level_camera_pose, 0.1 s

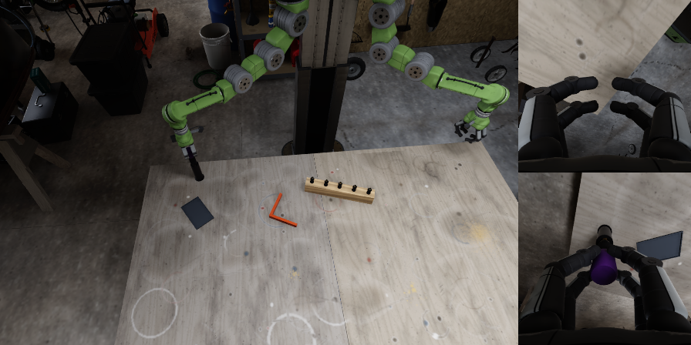R -387 1088 910, 0 100 0, 38 0 -92, 8, tips 19 -12 145, 18 11 146, -18 12 145, -18 -13 146. L 885 1148 988, 0 100 1, -55 -1 84, 16, tips 18 16 131, 18 -16 131, -18 -16 131, -18 16 131. Base. Camera 1286, -5 81 58, 100 7 0
R403772478500600500538500408008t500500500i500500500m500500500r500500500 L721787497500600501445499584016t500500500i500500500m500500500r500500500 B500500500

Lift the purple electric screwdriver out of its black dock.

R403765478500600500538500408000t500515493i500477488m500478489r500524488
